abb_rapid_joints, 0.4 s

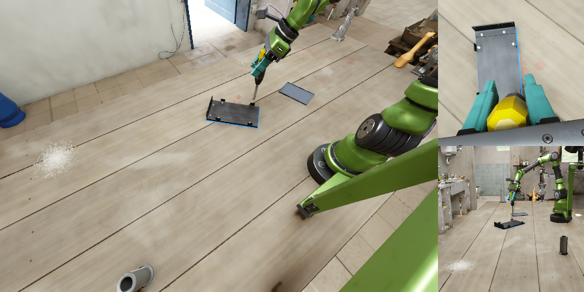R joints 61 13 65 115 1 48 109, 407 64 195, 30 37 -88, 77 -64 0, 36. Camera 37 463 531, 43 -28 -85, -55 -84 0
MoveAbsJ [61.2,12.9,65.1,114.7,1.5,48.4,109.4], vmax, fine, tool0;
g_MoveTo 35.8;

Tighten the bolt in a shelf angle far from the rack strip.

MoveAbsJ [61.4,9.1,60.9,117.6,8.5,49.0,100.9], vmax, fine, tool0;
g_MoveTo 26.2;
